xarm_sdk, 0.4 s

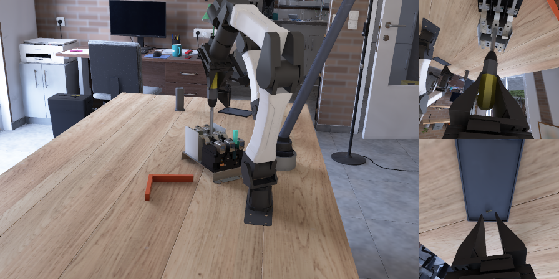R 235 -619 792, 1 0 -100, 13 99 0, 25. L 219 66 1028, 34 -48 -81, 82 58 0, 30. Camera 65 1336 1302, 12 -94 -33, -99 -14 3
right.set_servo_cartesian([234.8, -618.7, 791.6, -179.8, 0.3, 172.6])
right.set_gripper_position(286)
left.set_servo_cartesian([218.9, 66.1, 1027.8, 179.7, 36.2, 125.1])
left.set_gripper_position(341)

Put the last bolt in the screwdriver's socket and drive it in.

right.set_servo_cartesian([234.8, -618.6, 791.3, -179.8, 0.3, 172.6])
left.set_servo_cartesian([217.6, 68.2, 1031.9, 179.8, 37.1, 125.1])
left.set_gripper_position(228)
